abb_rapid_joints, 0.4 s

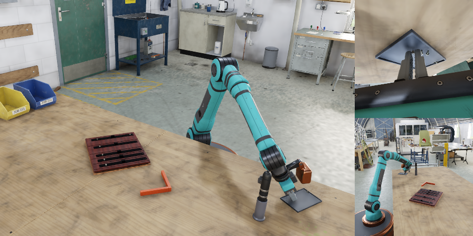R joints -49 22 95 37 60 -94, 504 682 20, -31 44 -84, -82 -57 0, 6. Base. Camera 1671 808 858, -77 -47 -43, -54 84 5
MoveAbsJ [-49.0,21.7,94.7,37.2,59.5,-93.9], vmax, fine, tool0;
g_MoveTo 6.3;
Set_base [0.0,0.0,0.0];

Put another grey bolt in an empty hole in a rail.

MoveAbsJ [-53.3,18.2,97.8,26.9,45.9,-59.3], vmax, fine, tool0;
g_MoveTo 5.2;
